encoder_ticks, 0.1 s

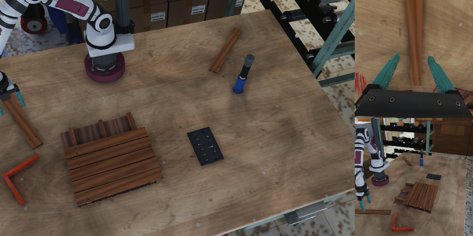R joints 68 37 102 -12 46 -92, 157 -379 72, 1 0 -100, -21 98 0, 69. Camera 1003 -117 1210, -47 24 -85, 32 94 8
2818,2474,3214,1914,2576,997,69

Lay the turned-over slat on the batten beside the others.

2808,2485,3214,1910,2568,946,64
